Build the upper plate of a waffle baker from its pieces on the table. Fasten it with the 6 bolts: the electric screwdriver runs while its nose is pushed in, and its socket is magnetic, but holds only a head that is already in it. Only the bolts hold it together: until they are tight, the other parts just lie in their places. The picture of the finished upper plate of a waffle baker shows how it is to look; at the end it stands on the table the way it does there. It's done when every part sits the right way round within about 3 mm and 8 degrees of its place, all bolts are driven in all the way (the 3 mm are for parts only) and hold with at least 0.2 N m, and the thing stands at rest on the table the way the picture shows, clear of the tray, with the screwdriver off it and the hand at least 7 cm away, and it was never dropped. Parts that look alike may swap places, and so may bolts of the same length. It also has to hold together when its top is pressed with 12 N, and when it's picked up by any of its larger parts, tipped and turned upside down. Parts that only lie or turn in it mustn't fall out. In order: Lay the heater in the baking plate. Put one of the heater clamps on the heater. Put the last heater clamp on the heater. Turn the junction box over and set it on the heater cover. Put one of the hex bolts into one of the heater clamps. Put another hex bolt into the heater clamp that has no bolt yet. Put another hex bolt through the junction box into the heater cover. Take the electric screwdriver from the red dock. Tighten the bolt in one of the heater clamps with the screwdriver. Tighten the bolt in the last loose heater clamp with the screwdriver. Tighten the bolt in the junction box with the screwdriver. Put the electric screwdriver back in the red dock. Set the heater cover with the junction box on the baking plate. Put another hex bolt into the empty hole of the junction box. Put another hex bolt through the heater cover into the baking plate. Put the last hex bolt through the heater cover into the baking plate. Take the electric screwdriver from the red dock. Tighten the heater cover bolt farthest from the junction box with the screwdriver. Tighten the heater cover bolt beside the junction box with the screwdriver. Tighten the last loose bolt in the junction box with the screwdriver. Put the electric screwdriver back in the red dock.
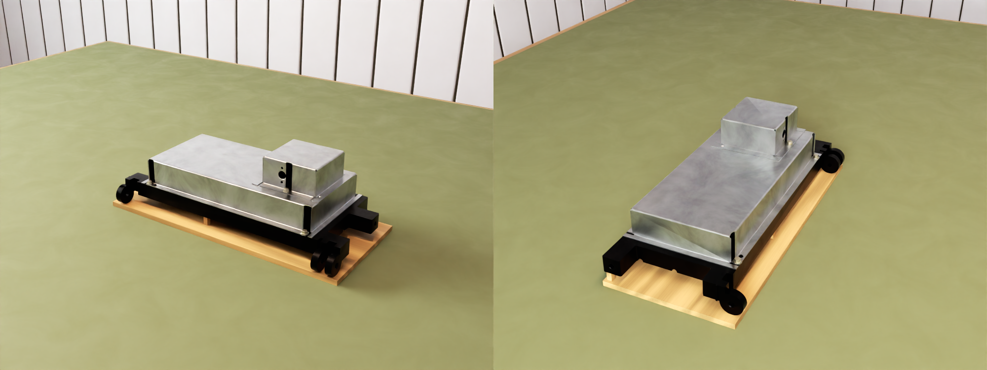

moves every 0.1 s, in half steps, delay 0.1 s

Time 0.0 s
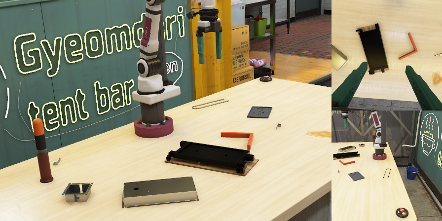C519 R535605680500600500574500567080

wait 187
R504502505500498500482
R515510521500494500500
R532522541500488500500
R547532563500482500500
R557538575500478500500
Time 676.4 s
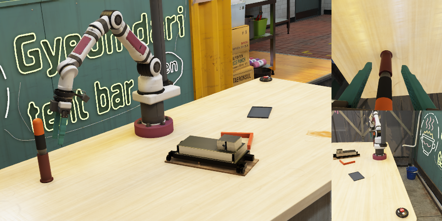C519 R394660646475596487545500411062

R500500500
hold
hold
hold
hold
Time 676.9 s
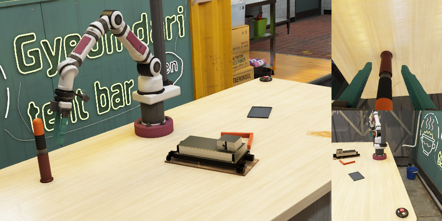C519 R394660646476596487545500411062

hold
hold
hold
hold
hold
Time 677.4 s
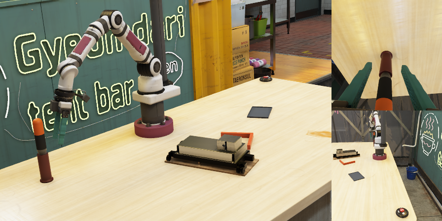C519 R394660646476596487545500411062

done
